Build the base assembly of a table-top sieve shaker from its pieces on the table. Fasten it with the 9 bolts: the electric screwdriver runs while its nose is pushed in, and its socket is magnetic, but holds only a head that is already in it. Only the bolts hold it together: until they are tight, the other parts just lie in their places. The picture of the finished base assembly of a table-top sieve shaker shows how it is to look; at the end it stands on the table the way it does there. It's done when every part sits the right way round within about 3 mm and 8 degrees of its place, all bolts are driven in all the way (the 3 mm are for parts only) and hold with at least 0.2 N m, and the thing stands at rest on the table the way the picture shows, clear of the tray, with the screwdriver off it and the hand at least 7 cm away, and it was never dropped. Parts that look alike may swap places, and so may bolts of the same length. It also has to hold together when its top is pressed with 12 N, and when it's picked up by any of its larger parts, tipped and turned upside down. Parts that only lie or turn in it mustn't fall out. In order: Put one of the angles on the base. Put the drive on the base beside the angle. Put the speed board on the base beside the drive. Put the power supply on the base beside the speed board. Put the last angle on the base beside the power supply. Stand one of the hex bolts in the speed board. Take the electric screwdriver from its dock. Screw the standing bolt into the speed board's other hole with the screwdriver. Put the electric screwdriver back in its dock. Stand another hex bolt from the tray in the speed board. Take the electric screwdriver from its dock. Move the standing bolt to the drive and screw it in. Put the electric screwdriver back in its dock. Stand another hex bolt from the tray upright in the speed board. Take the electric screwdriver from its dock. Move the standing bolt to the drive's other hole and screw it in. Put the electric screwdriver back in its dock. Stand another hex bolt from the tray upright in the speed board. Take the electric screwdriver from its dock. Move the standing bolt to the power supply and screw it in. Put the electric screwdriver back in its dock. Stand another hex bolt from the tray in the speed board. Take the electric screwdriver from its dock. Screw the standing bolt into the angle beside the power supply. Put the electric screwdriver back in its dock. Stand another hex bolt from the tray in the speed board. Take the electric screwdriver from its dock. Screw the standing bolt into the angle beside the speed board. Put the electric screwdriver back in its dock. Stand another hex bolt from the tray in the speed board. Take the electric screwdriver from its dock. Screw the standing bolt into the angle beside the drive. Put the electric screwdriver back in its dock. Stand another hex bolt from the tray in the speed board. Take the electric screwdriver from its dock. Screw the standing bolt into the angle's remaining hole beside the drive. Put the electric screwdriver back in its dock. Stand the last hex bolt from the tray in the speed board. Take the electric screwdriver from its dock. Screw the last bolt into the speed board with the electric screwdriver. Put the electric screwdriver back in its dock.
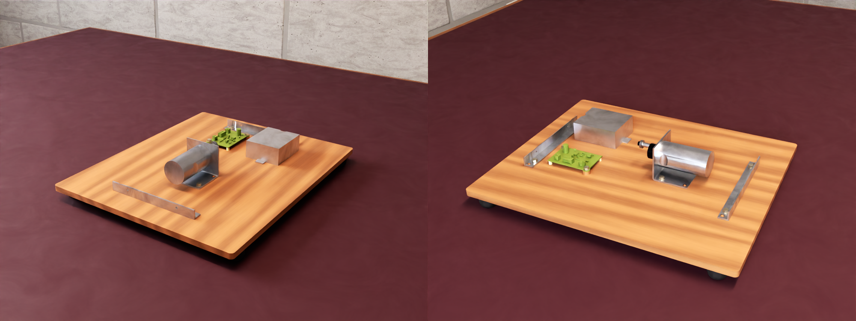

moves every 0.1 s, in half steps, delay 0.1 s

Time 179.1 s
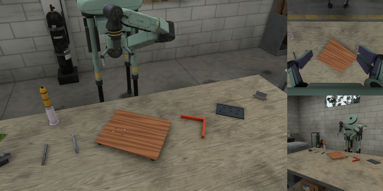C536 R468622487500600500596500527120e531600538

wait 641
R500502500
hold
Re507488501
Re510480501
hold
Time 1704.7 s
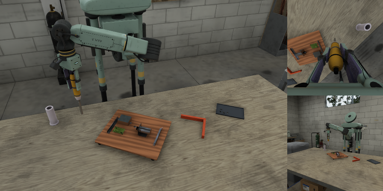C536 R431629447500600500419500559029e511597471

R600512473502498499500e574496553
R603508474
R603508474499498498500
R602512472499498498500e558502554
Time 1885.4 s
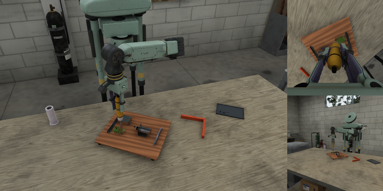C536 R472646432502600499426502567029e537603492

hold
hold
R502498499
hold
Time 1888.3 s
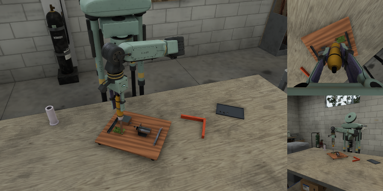C536 R473644432501600499426502568029e537602492

R485462502
R473464501
R461468504
R448486506
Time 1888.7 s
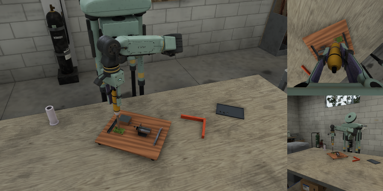C536 R467637433501600499426502568029e533598490

R445506508
R454526508
R466534505
R481532504
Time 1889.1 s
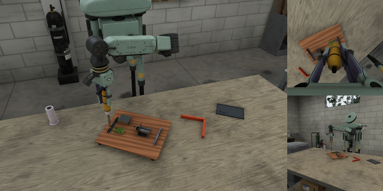C536 R457642435502600499426502567029e529598485

R492522502
hold
R500502500
hold
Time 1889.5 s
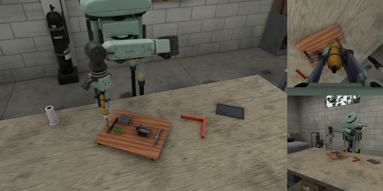C536 R456645435502600499426502568029e529599485

hold
hold
hold
hold
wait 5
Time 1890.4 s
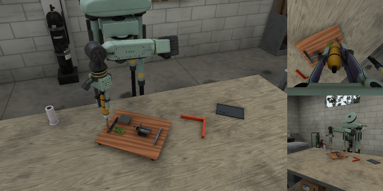C536 R456645435502600499426502568029e529599485

hold
hold
hold
hold
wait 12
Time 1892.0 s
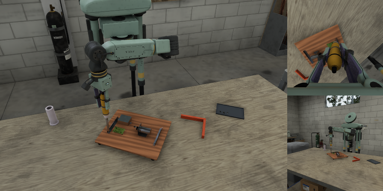C536 R456645435502600499426502568029e529599485

hold
hold
hold
hold
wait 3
